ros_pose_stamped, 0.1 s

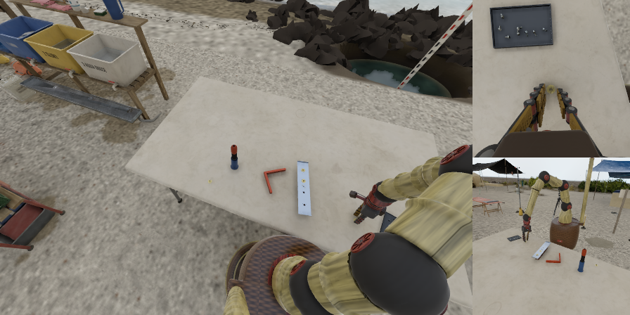R 351 -365 39, -9 -17 -98, -89 46 0, 26. Base. Camera 44 198 948, 52 9 -85, 16 -99 0
pose: {position: {x: 0.3515, y: -0.3649, z: 0.0387}, orientation: {x: 0.515, y: -0.852, z: 0.048, w: 0.081}}
gripper: {position: 0.0260}
base: {forward: 0.0000, left: 0.0000, turn_left: 0.000}

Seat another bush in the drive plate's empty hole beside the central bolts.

pose: {position: {x: 0.3531, y: -0.3636, z: 0.0288}, orientation: {x: 0.515, y: -0.852, z: 0.051, w: 0.083}}
gripper: {position: 0.0259}
